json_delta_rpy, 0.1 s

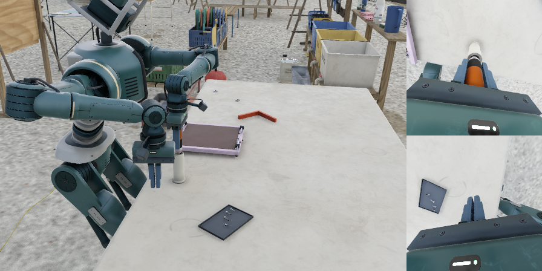R 300 -399 152, 0 0 -100, -99 -17 0, 3. L 303 -120 145, 0 0 -100, 0 -100 0, 30. Base. Camera 585 -1352 738, -14 90 -41, 99 16 1

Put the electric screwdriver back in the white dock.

{"right": {"grip": 0.06}, "left": {"position": {"x": 0.1, "y": 0.0, "z": -1.1}, "grip": 0.00}}
